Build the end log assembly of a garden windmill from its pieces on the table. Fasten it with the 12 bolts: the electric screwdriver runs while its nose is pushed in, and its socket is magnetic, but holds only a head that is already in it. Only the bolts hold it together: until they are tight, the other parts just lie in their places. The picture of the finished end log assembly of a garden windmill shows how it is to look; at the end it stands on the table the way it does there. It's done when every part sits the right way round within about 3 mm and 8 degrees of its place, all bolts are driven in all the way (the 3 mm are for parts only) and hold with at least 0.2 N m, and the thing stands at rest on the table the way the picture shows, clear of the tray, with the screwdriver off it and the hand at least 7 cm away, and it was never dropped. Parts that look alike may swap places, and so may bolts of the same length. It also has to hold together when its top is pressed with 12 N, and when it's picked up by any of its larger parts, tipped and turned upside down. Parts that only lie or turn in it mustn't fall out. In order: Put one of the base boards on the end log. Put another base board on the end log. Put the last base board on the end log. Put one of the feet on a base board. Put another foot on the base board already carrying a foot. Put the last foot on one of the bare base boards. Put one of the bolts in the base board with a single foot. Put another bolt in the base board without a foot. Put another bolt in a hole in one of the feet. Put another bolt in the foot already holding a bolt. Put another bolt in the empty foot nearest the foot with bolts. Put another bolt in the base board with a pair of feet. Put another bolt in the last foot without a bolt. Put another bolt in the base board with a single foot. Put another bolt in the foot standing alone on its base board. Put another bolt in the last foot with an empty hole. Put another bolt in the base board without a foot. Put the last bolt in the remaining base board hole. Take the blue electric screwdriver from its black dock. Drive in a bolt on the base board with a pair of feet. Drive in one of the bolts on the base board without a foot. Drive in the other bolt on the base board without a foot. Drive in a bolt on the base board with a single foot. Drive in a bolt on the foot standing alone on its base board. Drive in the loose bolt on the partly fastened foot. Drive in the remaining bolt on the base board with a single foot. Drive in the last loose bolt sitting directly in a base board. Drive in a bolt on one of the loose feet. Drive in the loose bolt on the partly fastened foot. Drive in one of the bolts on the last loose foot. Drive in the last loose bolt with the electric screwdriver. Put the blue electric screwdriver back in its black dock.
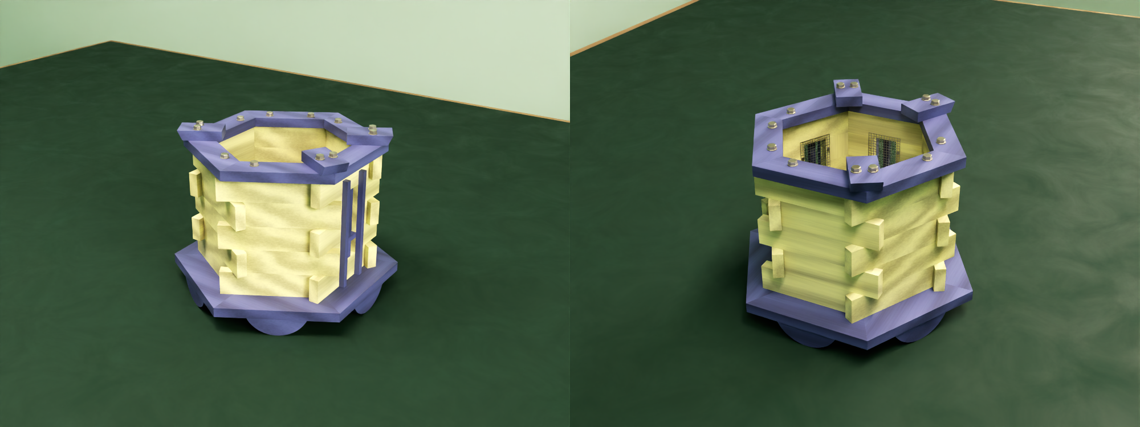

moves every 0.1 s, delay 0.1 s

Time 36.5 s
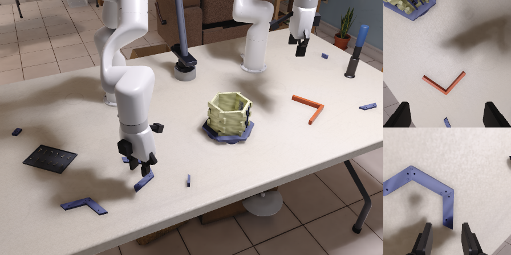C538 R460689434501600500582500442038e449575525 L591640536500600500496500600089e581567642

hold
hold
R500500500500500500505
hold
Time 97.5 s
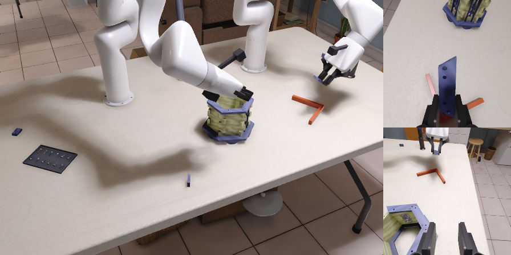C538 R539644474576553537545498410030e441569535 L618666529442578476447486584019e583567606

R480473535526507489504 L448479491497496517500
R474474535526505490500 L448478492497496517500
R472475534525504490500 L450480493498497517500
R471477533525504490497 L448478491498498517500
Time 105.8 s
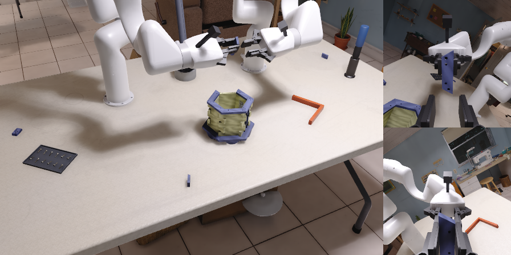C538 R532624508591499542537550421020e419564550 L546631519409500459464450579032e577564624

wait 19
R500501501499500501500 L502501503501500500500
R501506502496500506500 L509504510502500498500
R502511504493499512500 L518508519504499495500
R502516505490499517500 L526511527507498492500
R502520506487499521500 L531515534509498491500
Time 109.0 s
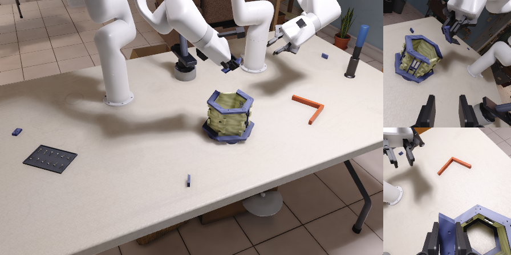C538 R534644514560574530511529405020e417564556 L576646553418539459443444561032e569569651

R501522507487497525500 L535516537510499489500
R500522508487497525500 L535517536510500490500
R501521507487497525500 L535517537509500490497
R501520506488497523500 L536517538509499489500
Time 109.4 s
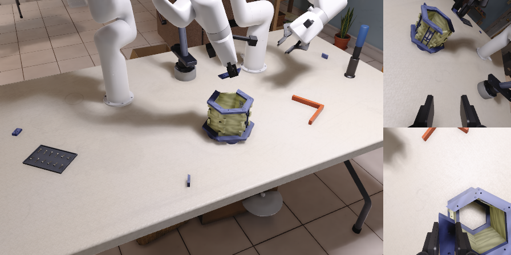C538 R534653517530594516508514401020e425564554 L590653568425555463434446552036e564570652

R501519505490498520500 L536516538509498489500
R500518504492498515500 L536516538510498489500
R500518502495499509500 L537517538509498489500
R499517501 L537517538509497489500
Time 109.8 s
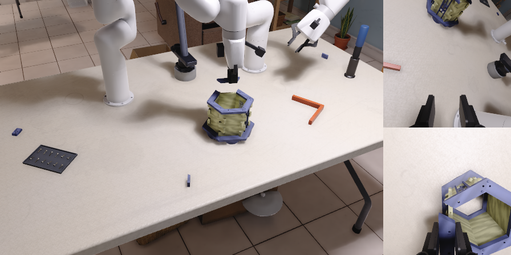C538 R534660519503600502509501400020e436565548 L605660584435570469425450544033e561570651

R500510501500500501500 L537516539508497489500
L537515538508497489500
L537516539508496488500
L537516538508496488500
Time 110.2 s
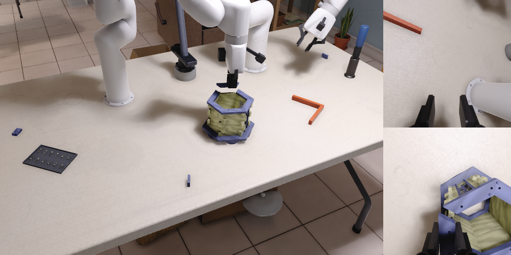C538 R534665519499600500509500400020e439566547 L619667600448581474417457535033e561569648

L536515537508496488500
L536514536508496488500
L536515537507496488500
L535517538507496488500
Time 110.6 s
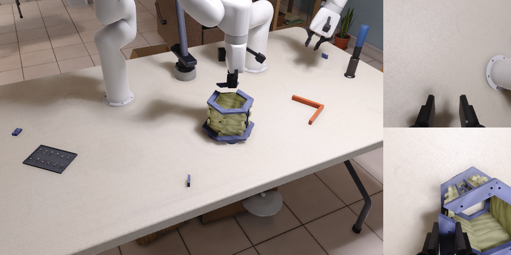C538 R534665519499600500509500400020e439566547 L634673615463591480409468526033e563567644

L535516537508496488500
L536516539508496488500
L537515539508496488500
L537516540508496488500
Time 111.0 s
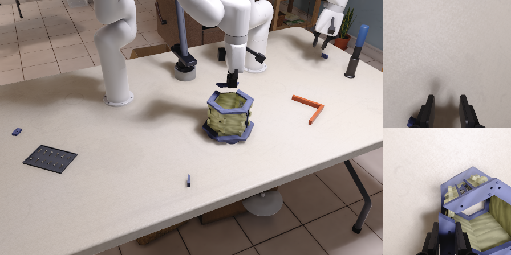C538 R534665519499600500509500400020e439566547 L648680631478597488403481518033e569565639

L535516536507497489500
L532515532506497490500
L527512526506497491500
L519508519504498493500
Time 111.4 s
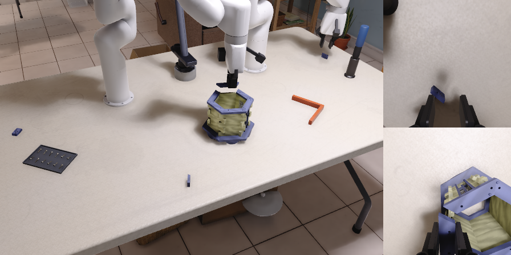C538 R534665519499600500509500400020e439566547 L662686645493600496401493511033e582565629

L510504510502499496500
hold
L501501500501500499500
hold
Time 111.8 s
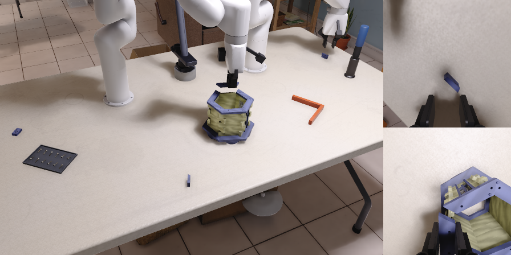C538 R534665519499600500509500400020e439566547 L667688651499600499400499509033e587565624

L500500500
hold
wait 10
R500501500
R500503500
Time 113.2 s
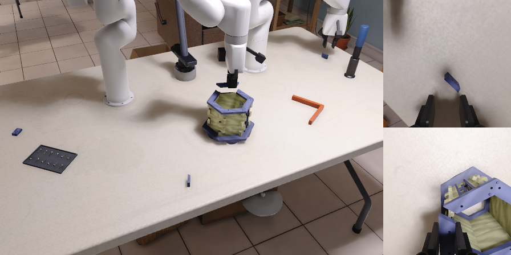C538 R534665519499600500509500400020e439566547 L667688651499600500400499509033e587565625

R500505499
R500505499
R500505500500500499500
R499506500
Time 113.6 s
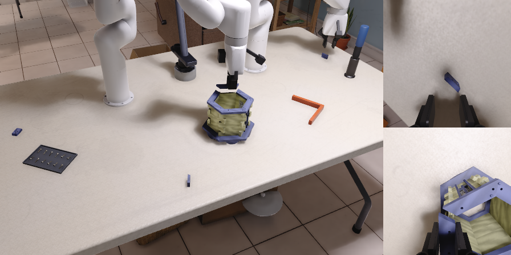C538 R534666519499600500509500400020e440566547 L667688651499600500400499509033e587565625

R499506500
R500505500
R501506500
R501505499
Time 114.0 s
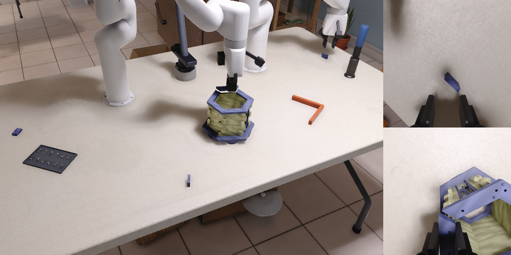C538 R534669519500600500509500400020e440566546 L667688651499600500400499509033e587565625

R500504498
R500502497
R500502497
R500502499
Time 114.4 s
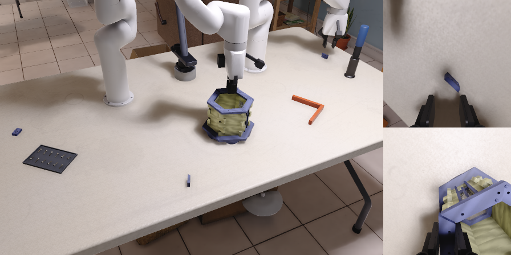C538 R534670518500600500509500400020e441567546 L667688651499600500400499509033e587565625

hold
R500502500
R500502500
hold
R500500500
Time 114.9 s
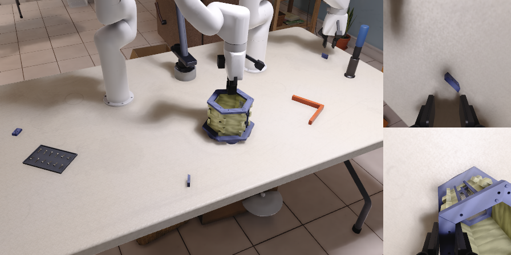C538 R534671518500600500509500400020e441567546 L667688651499600500400499509033e587565625

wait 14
R500500500500500500514
R500500500500500500507
hold
hold
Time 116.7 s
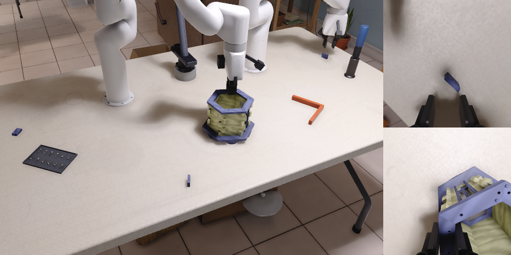C538 R534671518500600500509500400024e441567546 L667688651499600500400499509033e587565625

hold
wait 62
L500500500500500500503
L499500500500495500503
L497501501500489500497
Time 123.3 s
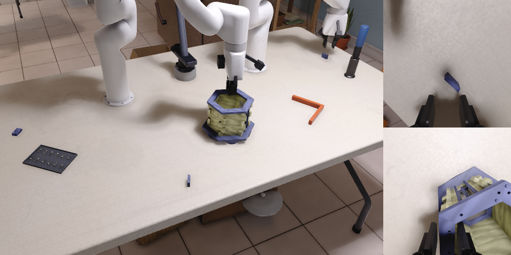C538 R534671518500600500509500400027e441567546 L667688651499600500400499509033e587565625

L495501501500484500500
L495501501500481500491
L495501501500481500500
L494502502500480500500
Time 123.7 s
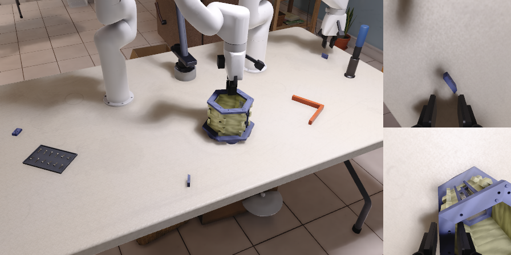C538 R534671518500600500509500400027e441567546 L665688651499600500401499489027e585565626

L495501502500480500500
L496501502500480500496
L495501501500480500500
L495501501500481500500
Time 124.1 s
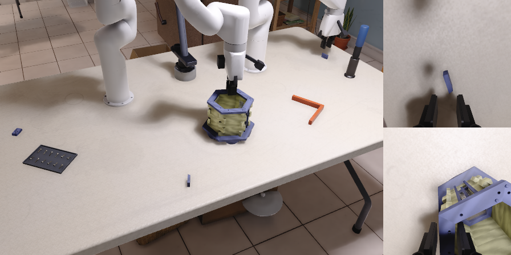C538 R534671518500600500509500400027e441567546 L663689652499600500408499461022e584565627

L496504501500483500500
L497508500500488500500
L498515499500493500500
L500519499500497500503
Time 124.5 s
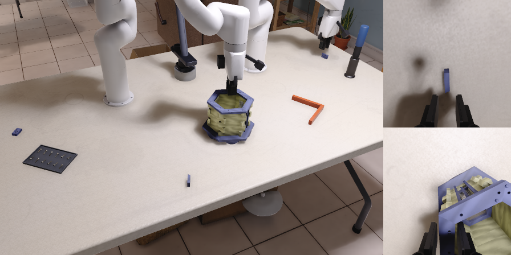C538 R534671518500600500509500400027e441567546 L661691652499600500420499440023e584565627

L499520499
L500517501
L500512501500500500497
L500507500
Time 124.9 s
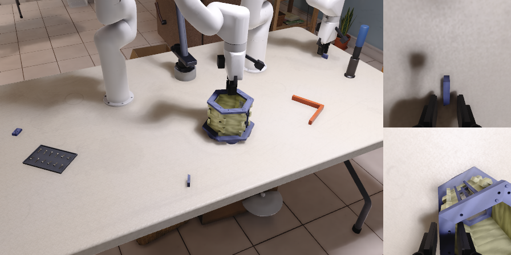C538 R534671518500600500509500400027e441567546 L661698652499600500422499438026e593567620

L500503502
hold
L500500501
L500500500500500499478
